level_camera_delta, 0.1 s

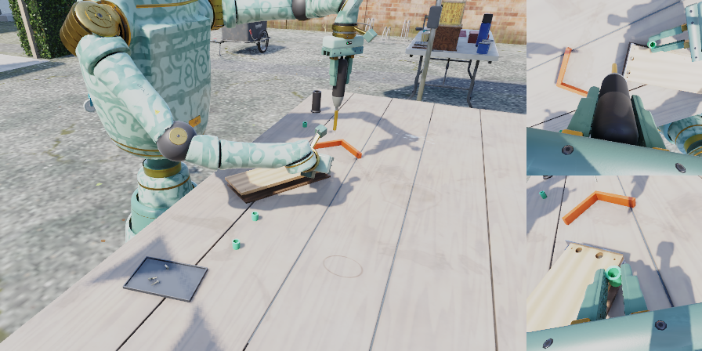R 169 509 1003, 41 49 77, 88 0 -47, 17. L 221 286 1100, 0 100 0, -88 0 -48, 36. Base. Camera 577, 0 48 88, 100 0 0

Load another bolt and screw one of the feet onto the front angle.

R503500507499500500491 L495505490500500500490 B500500500
